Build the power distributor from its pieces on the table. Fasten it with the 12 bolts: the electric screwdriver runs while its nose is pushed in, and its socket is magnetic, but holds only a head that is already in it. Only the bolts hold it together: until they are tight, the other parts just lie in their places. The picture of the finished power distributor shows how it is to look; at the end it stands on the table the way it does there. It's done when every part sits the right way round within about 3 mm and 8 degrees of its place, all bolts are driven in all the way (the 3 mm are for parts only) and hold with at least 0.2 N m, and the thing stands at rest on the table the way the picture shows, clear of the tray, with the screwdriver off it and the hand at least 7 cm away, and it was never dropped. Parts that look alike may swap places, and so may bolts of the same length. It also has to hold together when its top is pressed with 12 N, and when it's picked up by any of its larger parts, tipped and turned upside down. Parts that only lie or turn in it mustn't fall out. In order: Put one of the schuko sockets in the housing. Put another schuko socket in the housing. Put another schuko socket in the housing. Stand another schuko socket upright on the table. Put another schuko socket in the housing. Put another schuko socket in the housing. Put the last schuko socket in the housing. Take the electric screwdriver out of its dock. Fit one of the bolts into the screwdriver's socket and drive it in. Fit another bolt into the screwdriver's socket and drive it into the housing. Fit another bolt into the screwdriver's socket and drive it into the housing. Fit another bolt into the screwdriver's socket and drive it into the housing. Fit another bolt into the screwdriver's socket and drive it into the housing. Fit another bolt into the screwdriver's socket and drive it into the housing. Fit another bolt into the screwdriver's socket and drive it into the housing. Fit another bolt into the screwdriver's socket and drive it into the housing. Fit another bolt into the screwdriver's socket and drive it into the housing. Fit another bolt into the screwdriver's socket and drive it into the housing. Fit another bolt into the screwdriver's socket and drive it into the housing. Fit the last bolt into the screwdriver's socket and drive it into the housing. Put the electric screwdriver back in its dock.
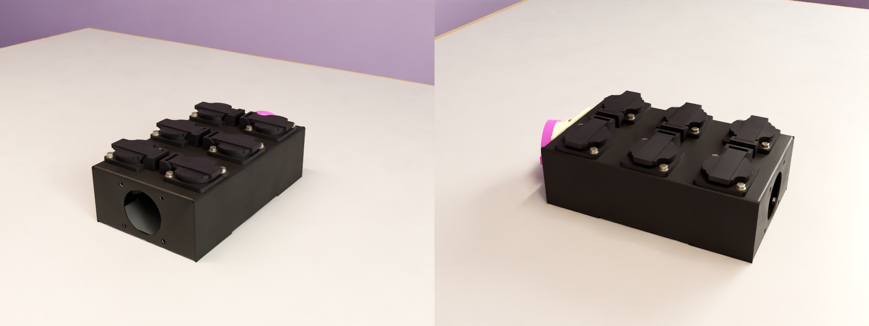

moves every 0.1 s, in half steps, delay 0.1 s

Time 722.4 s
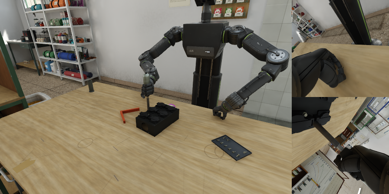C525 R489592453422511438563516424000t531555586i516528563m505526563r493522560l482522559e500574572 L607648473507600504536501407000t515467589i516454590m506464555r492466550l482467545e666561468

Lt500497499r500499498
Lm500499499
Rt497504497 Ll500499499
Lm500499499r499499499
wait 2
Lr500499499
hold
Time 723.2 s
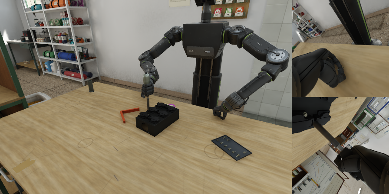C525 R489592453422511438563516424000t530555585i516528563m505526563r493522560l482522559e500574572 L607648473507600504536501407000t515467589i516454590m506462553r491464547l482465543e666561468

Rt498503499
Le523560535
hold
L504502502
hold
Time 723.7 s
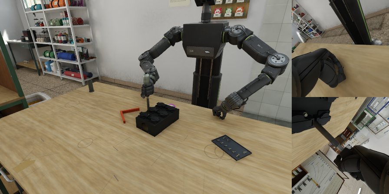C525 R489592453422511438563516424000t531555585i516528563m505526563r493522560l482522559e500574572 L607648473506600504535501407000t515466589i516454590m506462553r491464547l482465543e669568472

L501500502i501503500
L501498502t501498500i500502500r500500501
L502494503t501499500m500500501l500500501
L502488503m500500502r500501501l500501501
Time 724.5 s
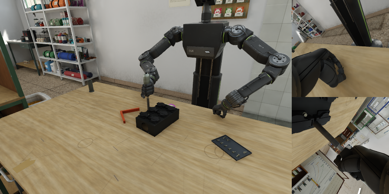C525 R489592453422511438563516424000t531555585i516528563m505526563r493522560l482522559e500574572 L606644473507600503536501407000t515467590i516454591m506463555r492465549l481466545e670567472

L484472495m500500501r500500501
hold
Lm500500501
hold
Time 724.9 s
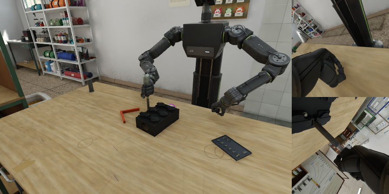C525 R489592453422511438563516424000t531555585i516528563m505526563r493522560l482522559e500574572 L604641472507600504536501407000t515467590i516454591m506463556r492465550l482466545e669566471

hold
hold
Lr500500501
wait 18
Lt500499500
hold
Ri502509483
Lt500498499
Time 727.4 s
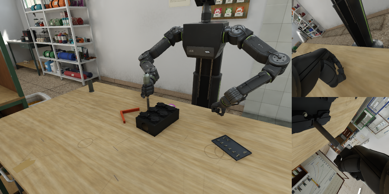C525 R489592453422511438563516424000t531555585i516528563m505526563r493522560l482522559e500574572 L604641472507600504536501407000t515467590i516455591m506463556r492465551l482466545e669566471

hold
hold
hold
hold
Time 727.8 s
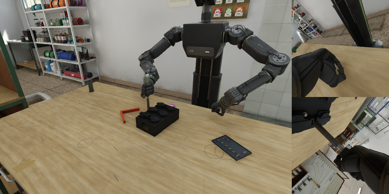C525 R489592453422511438563516424000t531555585i516528563m505526563r493522560l482522559e500574572 L604641472507600504536501407000t515467590i516455591m506463556r492465551l482466545e669566471

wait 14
R505496504 L498498504496500501500
R519496506504496495500 L493500508488496504500
R536496508504492489500 L484500512476492508500
R553496511506488485500 L474500519464488515500
R566496511507486482500 L465500523454486519500
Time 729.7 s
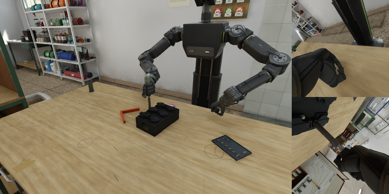C525 R494592454425515435566514427000t531555585i516528563m505526563r493522560l482522559e499573572 L601641473503600492539492408000t515467590i516455591m506463556r492465551l482466545e672565471

R578494512510484480500 L457500527452484526500
R586494511512482479500 L450502530451484531500
R587494510513482478500 L445502531455484536500
R586496508513482478500 L442502533458484541500
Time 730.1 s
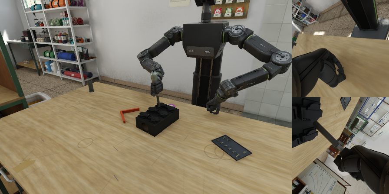C525 R506592455433525430573511433000t531555585i516528563m505526563r493522560l482522559e497570572 L595642475493594468548475416000t515466589i516455591m506463556r492465551l482466545e675566473

R589496509513480478500 L442502533462484546500t500499500
R589494509514480479500 L444502532466482548500
R589494509514480479500 L445502531471482551500
R589494509514482479500 L446502528476482555500
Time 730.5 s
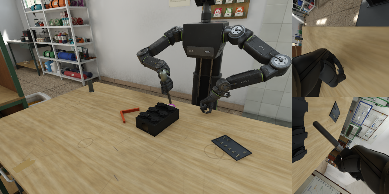C525 R521592456444538426581506442000t531555585i516528563m505526563r493522560l482522559e496567569 L584642479475581447563472428000t515466590i516455591m506463556r492465551l482466545e677573479

R586500508514482479500 L449502528480484557500
R583506508516482481500 L453504525485484556500
R576522508515482484500 L461506521488484554500
R568536507514484485500 L472510519492486546500
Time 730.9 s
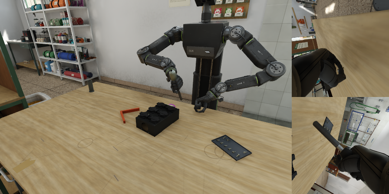C525 R535593457457550425587501451000t531555585i516528563m505526563r493522560l482522559e498564564 L575642483457564436577488437000t515466590i516455591m506463556r492465551l482466545e680586492

R559550509512486486500 L488520514493490530500i500502499
R553558508512488489500m499512483 L500526510496492515500
R549562509510490490500 L505524506498496507500
R546564508508492491500 L504514505
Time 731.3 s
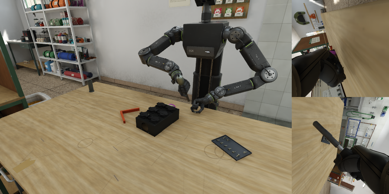C525 R546602458467557425591498458000t531555585i516528563m504526563r493522560l482522559e501567562 L572644485451554432581500441000t515466590i516455591m506463556r492465551l482466545e681594505

R541562512507492492500 L502508503
R535556514506494495500 L501504502
R529548519505496496500
R524540522 L501502502t500498499
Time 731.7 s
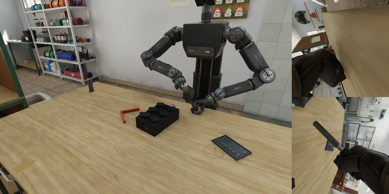C525 R553614459472562427592496462000t531555585i516528563m504526563r493522560l482522559e504572561 L572646485450553431581501442000t515466590i516455591m506463556r492465551l482466545e681595506

R522536523m500512484
R521532522
R518528521
R516524518
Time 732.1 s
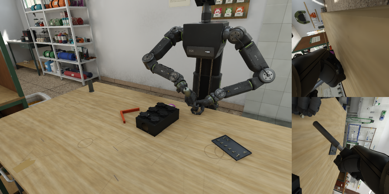C525 R556620462473562427593496462000t531555585i516528563m504526563r493522560l482522559e507578563 L572646485451553431581500442000t515466590i516455591m506463556r492465551l482466545e681595507

R511514514
R506506508
hold
hold
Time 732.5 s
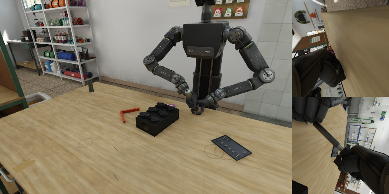C525 R558623464473562427593496462000t531555585i516528563m504526563r493522560l482522559e508580565 L572646485451553431581500442000t515466590i516455591m506463556r492465551l482466545e681595507

Lt501498499
Rt498503498
Rm500512484
hold
hold
hold
hold
hold
hold
hold
Rl500511480
hold
hold
hold
hold
hold
hold
Rl499510479
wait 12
